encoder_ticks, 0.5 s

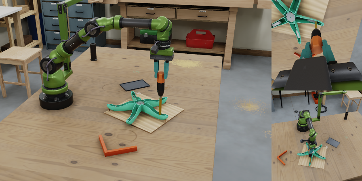R joints 4 45 3 44 -43 110 -127, 550 -46 230, 0 -10 -99, 100 0 0, 31. Camera 788 -1380 809, -23 87 -44, 97 25 -1
2089,2565,2078,2545,1554,3304,599,31

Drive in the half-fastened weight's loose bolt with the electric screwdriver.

2088,2565,2078,2545,1554,3303,599,21
